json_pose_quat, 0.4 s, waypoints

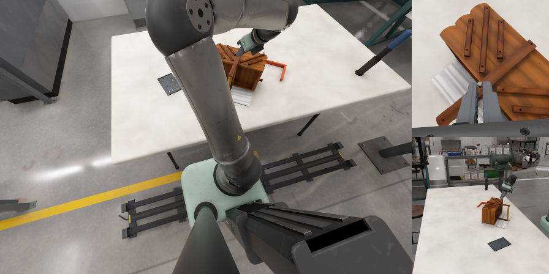R 507 -172 218, 53 16 -83, 29 -96 0, 6. Base. Camera -11 133 621, 39 -11 -91, -28 -96 0
{"arm": {"position": [0.507, -0.172, 0.218], "rotation": [0.043, -0.947, -0.142, -0.286], "gripper": 0.006}, "base": [0.000, 0.000, 0.000]}

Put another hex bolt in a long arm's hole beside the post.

{"arm": {"position": [0.497, -0.207, 0.200], "rotation": [0.023, -0.937, -0.071, -0.342], "gripper": 0.000}}
